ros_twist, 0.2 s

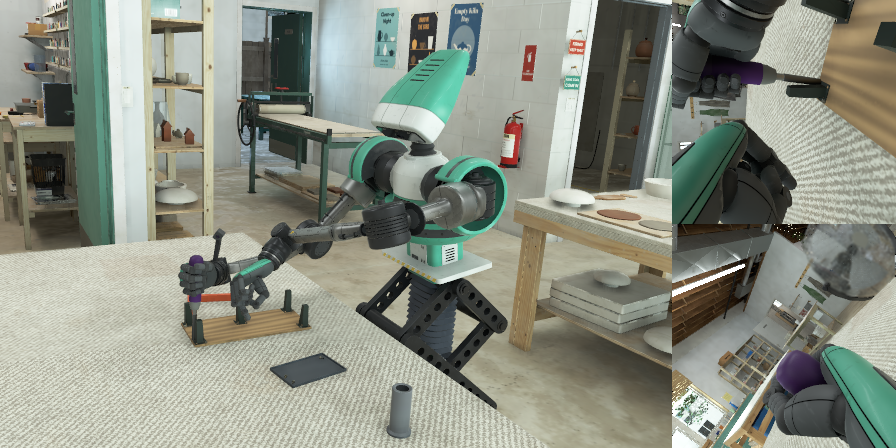R 664 18 189, -1 99 17, 99 -1 13, 0, tips 35 63 103, 20 35 71, 5 36 68, -9 33 63, -22 32 60. L 571 58 92, 17 63 -76, -97 26 -1, 0, tips 21 -44 81, 17 -48 124, 6 -43 74, -10 -40 66, -22 -39 60. Base. Camera 1080 1352 686, -48 -84 -25, -87 48 5

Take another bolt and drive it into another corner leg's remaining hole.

right_twist: {linear: {x: 0.000, y: 0.000, z: 0.000}, angular: {x: 0.00, y: 0.00, z: 0.00}}
right_gripper: {position: 0.000}
right_thumb: {thumb_x: 0.000, thumb_y: 0.000, thumb_z: 0.000}
right_index: {index_x: 0.000, index_y: 0.000, index_z: 0.000}
right_middle: {middle_x: 0.000, middle_y: 0.000, middle_z: 0.000}
right_ring: {ring_x: 0.000, ring_y: 0.000, ring_z: 0.000}
right_little: {little_x: 0.000, little_y: 0.000, little_z: 0.000}
left_twist: {linear: {x: 0.000, y: 0.000, z: 0.000}, angular: {x: 0.00, y: 0.00, z: 0.00}}
left_gripper: {position: 0.000}
left_thumb: {thumb_x: 0.000, thumb_y: 0.000, thumb_z: 0.000}
left_index: {index_x: 0.000, index_y: 0.000, index_z: 0.000}
left_middle: {middle_x: 0.000, middle_y: 0.000, middle_z: 0.000}
left_ring: {ring_x: 0.000, ring_y: 0.000, ring_z: 0.000}
left_little: {little_x: 0.000, little_y: 0.000, little_z: 0.000}
cmd_vel: {linear: {x: 0.000, y: 0.000}, angular: {z: 0.00}}
